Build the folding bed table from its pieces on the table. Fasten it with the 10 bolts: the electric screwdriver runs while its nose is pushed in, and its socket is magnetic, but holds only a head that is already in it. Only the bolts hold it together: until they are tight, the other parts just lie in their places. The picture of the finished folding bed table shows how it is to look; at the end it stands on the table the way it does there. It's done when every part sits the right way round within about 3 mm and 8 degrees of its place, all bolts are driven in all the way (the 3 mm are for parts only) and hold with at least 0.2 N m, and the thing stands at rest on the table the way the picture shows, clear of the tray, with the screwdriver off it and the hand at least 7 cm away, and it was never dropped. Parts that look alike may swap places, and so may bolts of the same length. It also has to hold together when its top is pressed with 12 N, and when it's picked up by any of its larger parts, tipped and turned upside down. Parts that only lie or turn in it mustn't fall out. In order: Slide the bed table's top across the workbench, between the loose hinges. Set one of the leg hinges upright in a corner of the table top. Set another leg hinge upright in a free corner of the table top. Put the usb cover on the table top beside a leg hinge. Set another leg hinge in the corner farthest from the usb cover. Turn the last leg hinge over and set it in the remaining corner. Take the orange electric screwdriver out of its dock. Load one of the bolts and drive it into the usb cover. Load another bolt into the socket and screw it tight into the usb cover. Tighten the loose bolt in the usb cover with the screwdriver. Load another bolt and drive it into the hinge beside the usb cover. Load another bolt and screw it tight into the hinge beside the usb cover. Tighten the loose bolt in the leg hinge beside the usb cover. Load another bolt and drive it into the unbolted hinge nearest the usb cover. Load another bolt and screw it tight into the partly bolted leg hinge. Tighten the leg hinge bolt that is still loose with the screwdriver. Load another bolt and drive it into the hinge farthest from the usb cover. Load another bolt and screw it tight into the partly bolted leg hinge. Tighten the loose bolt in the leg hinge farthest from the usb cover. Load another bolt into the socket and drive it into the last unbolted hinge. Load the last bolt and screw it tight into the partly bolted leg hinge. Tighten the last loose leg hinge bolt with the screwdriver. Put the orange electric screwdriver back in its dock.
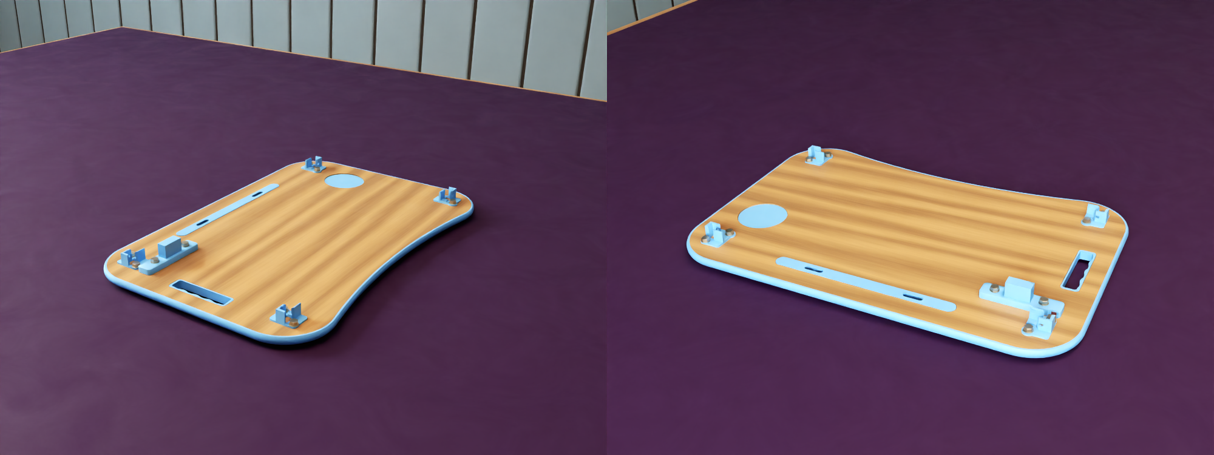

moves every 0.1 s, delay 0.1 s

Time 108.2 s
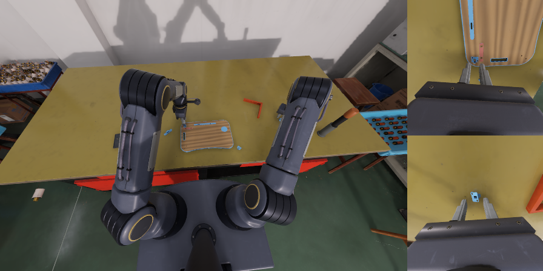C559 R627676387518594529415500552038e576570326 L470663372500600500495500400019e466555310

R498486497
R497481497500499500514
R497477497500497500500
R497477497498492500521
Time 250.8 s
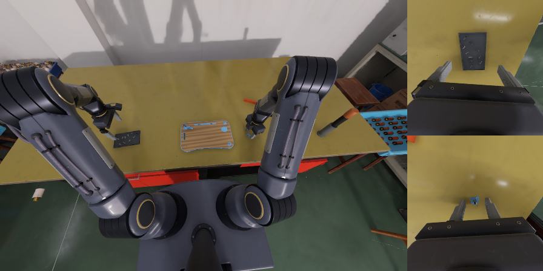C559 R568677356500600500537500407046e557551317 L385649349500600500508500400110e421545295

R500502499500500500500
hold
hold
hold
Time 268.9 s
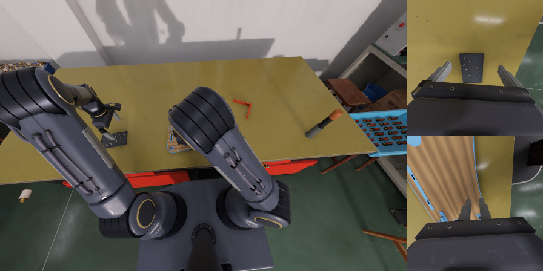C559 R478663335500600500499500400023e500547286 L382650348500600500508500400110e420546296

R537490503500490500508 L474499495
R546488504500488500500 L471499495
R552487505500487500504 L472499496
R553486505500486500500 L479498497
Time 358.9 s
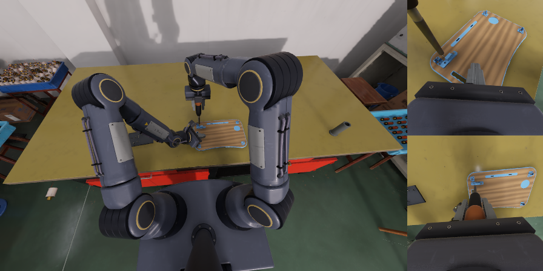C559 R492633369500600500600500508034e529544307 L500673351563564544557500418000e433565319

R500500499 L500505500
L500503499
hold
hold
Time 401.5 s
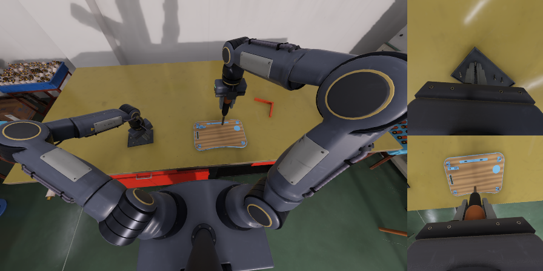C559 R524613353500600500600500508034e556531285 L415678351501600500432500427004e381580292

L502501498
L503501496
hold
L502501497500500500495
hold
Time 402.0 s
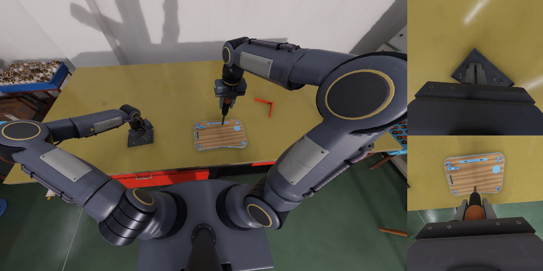C559 R524613353500600500600500508034e556531285 L416678350501600500432500427004e381580292

hold
hold
hold
hold
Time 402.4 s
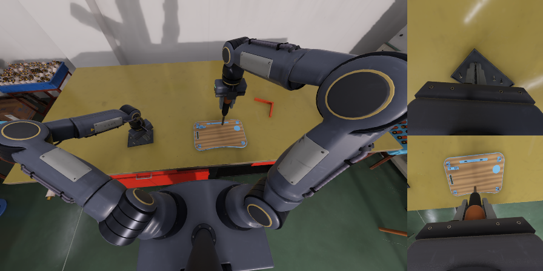C559 R524613353500600500600500508034e556531285 L416678350500600500432500427002e381580292

L501501499
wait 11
L501499499500500500509
L501496499
L503490500499499499500
L507483500498498498500
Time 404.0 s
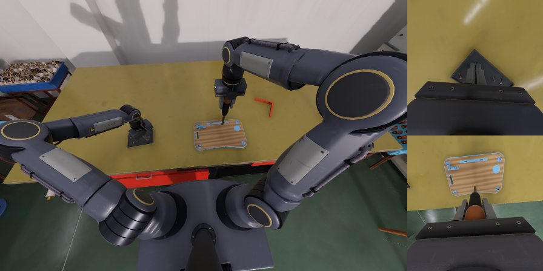C559 R524613353500600500600500508034e556531285 L416677350501600500432500427002e381579292

L515481499496497495500
L528482498493494491509
L540485497490491487500
L551489496488488483500
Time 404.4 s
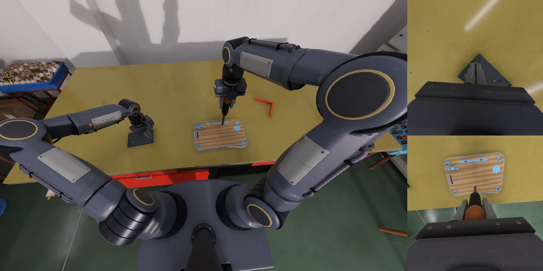C559 R524613353500600500600500508034e556531285 L425670350511599492438501422003e382579294

L558492496487487481500
L561492498487487479500
L561492499489486478500
L560491499490486477500
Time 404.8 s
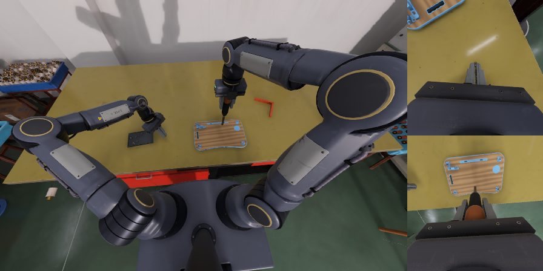C559 R524613353500600500600500508034e556531285 L450666349542588478454500411003e383589301

L559489499491486476500
L558489499493486476500e494545504
L560490500494486476500e495557502
Re498501501 L559489502495486475500e500563501
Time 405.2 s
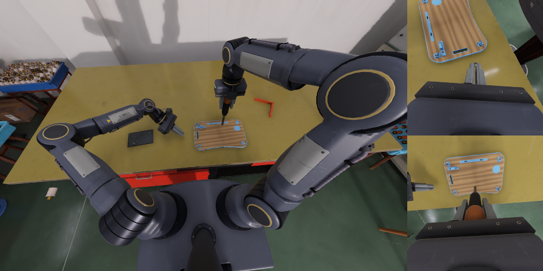C559 R524613353500600500600500508034e556532284 L476662348574565480474500404003e382608304

L560488503496486475500e505566500
L558487503498485475500e511566498
L556489503499486476500
L553488503500488479500
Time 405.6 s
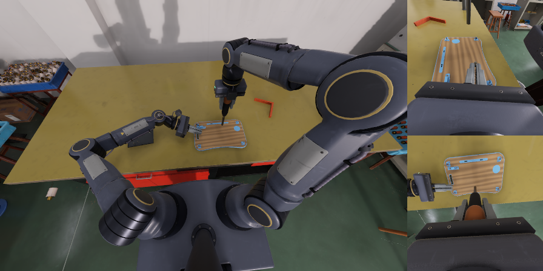C559 R524613353500600500600500508034e555531284 L502657350595532495494499400003e387635304

L548490502501490483500
L538494502502492488500
L527497503502495493500
L516498502501498497500
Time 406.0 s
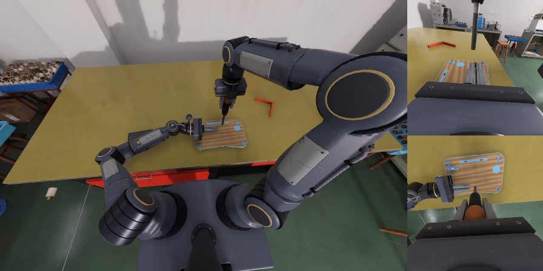C559 R524613353500600500600500508034e555531284 L521653351599510507507500400003e397649306

L508499501
L503500499
hold
hold
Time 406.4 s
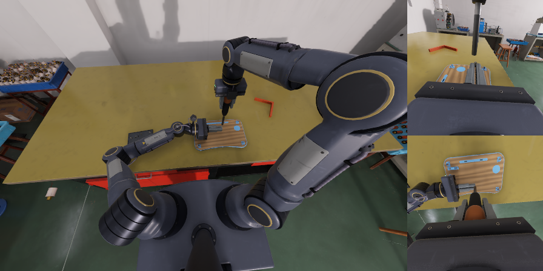C559 R524613353500600500600500508034e555531284 L524653351599508508508500400003e398650307

hold
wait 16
R500500498
R499503497
R499505496
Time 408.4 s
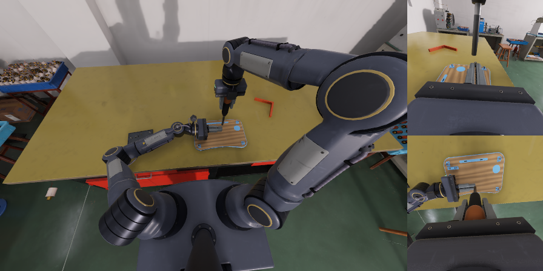C559 R523614353500600500600500508034e555531284 L524653351599508508508500400003e398650307

R499507495
R500506496
R501505498
R501505499
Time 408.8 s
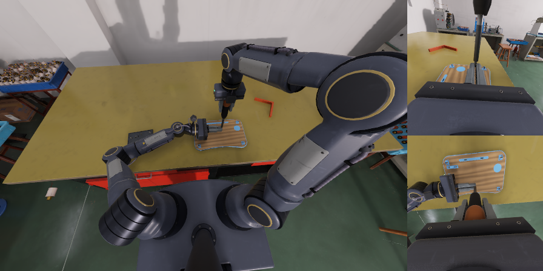C559 R523617352500600500600500508034e555531285 L524653351599508508508500400003e398650307

R500504499
R500504499 L500498499
R500504499
hold
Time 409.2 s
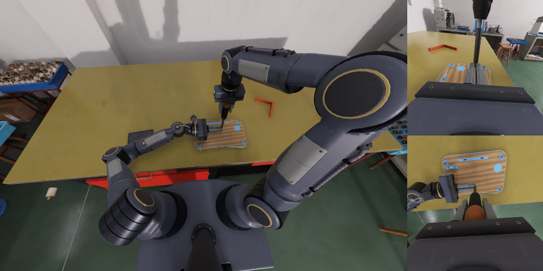C559 R523618352500600500600500508034e555531285 L524654352599509508508500400003e398650308

hold
R500499499
R500497499
R500496499
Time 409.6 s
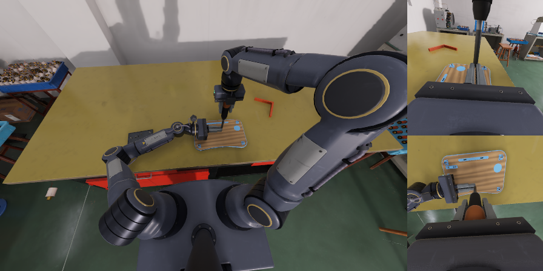C559 R523618352500600500600500508034e555531285 L524653351599509508508500400003e398650307

R500496499
hold
hold
hold
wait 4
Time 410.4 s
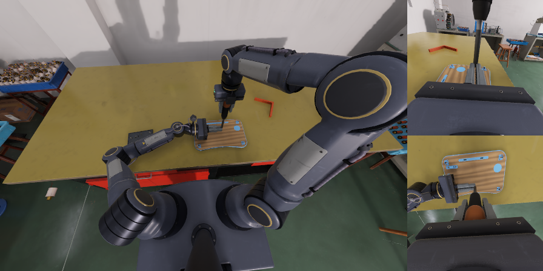C559 R523618352500600500600500508034e555531285 L524653352599508508508500400003e398650307

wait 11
R500498499
R500499499 L501500499500500500515
L501500499500500500507
L500500499
hold
L500499499500500500497
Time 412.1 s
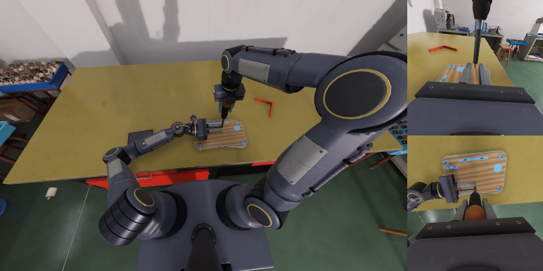C559 R523618352500600500600500508034e555531285 L524653352599508508508500400018e398650307

R500494499
R500490499
R501489498
R500490499 L499500499500500501497
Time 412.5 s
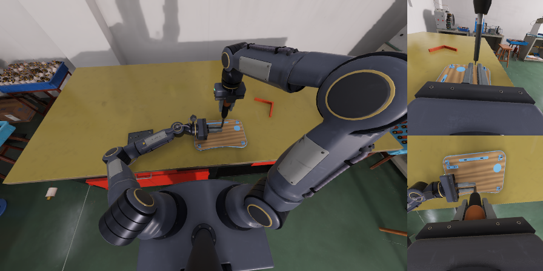C559 R523615352500600500600500508034e556531284 L524653352599508508508500400014e398650307

R498492500 L495501499500499502497
R494496503 L489503499500498504500
R488501508 L480507501499496509500
R481505513 L474513502498494515497
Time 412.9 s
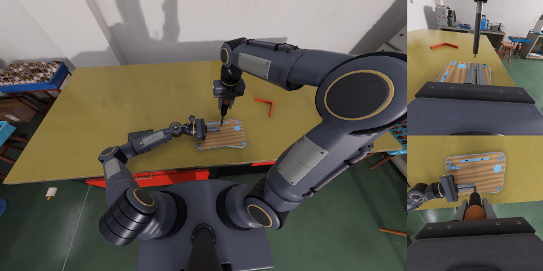C559 R521613354500600500600500508034e553532286 L519655352598516511512500401011e393644307

R473511519 L470520503496490522497e480418512
R467516523501499500500 L469523504495489527500e495397518
R464519525 L471523505494490525500
R464521526 L475521505494490521500
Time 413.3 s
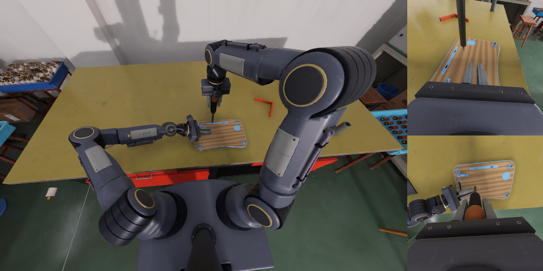C559 R507621364500600500600500509034e542537298 L506665354584550523526500403005e391605313

R466522525 L482519504495492515497
R470521522502500501500 L488516502497496510500
R477518518 L494515500499498505500
R485514512 L499511499500499502509
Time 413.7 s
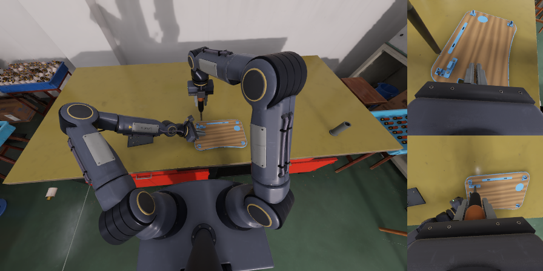C559 R494630374499600501600500509034e531545308 L500673355573564526534500406000e400587316

R492510506 L501508498
R497505501 L501505499
R500501499 L500504498500500501497
R501500499
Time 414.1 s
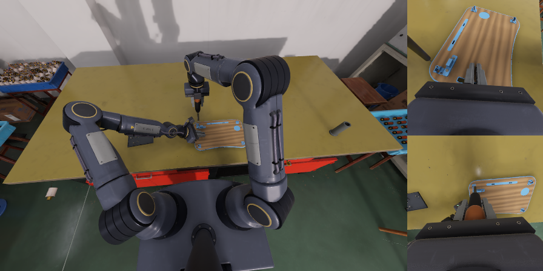C559 R491634376499600502600501509034e528547311 L500674355572564527534501406004e402588317

hold
hold
hold
hold
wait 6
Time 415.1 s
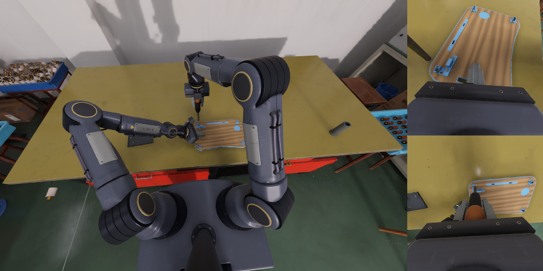C559 R491634376499600502600501509034e528547311 L500674355572563527534501406000e402587317

hold
hold
hold
hold
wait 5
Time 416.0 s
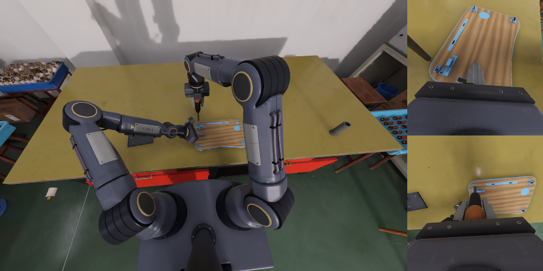C559 R491634376499600502600501509034e528547311 L500674355572563527534501406000e402587317

hold
hold
hold
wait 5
R500500499
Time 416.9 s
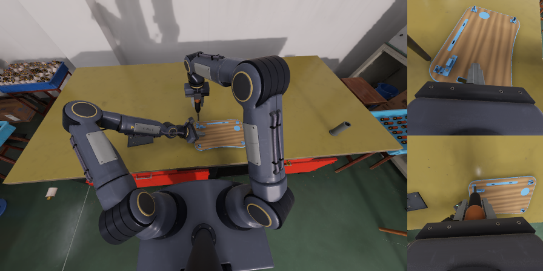C559 R491634376499600502600501509034e528547311 L500674355572563527534501406000e402587317

R500505499
R500509499
R500511498
R500509498
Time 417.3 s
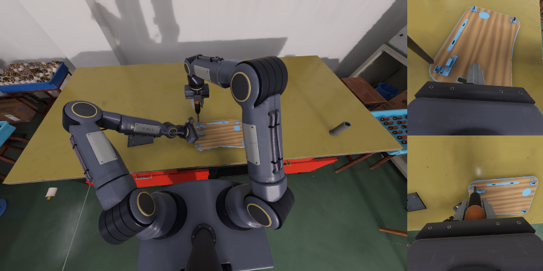C559 R491638375499600502600501509034e528548312 L500674355572563527534501406000e402587317

R501506499
R501504499
R500502499
R500501499
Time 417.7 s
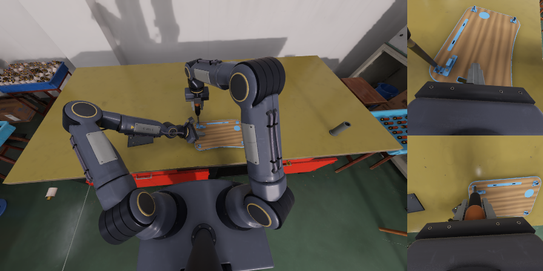C559 R491641375499600502600501509034e527549312 L500674355572563527534501406000e402587317

hold
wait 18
R501497499
R501495500
R500494500
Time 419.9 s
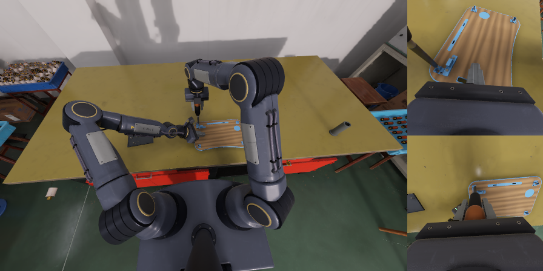C559 R491640375499600502600501509034e527549312 L500674355572563527534501406000e402587317

R500494499
hold
hold
hold
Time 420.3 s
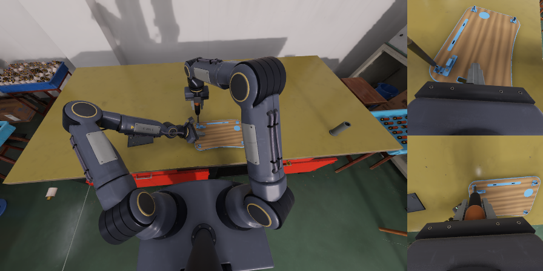C559 R491639375499600502600501509034e527549312 L500674355572563527534501406000e402587317

hold
hold
hold
hold
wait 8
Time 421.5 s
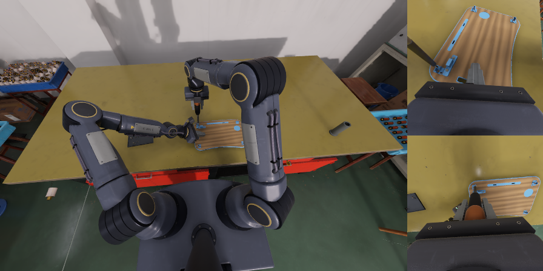C559 R491639375499600502600501509034e527549312 L500674355572563527534501406000e402587317

hold
hold
hold
hold
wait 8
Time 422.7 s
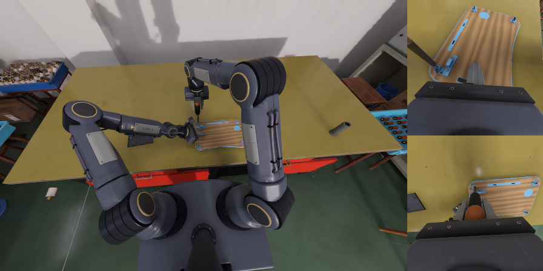C559 R491639375499600502600501509034e527549312 L500674355572563527534501406000e402587317

hold
R501499500
R501500500
R500502500
R500503499
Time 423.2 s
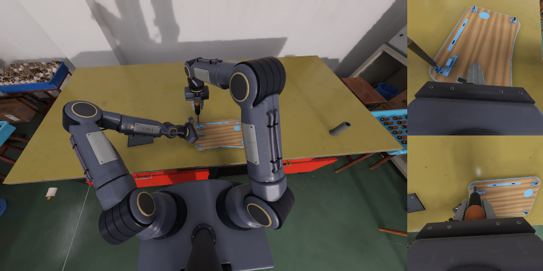C559 R491640376499600502600501509034e527549312 L500674355572564527534501406000e402587317

R501502499
R501501499
R501500499
hold
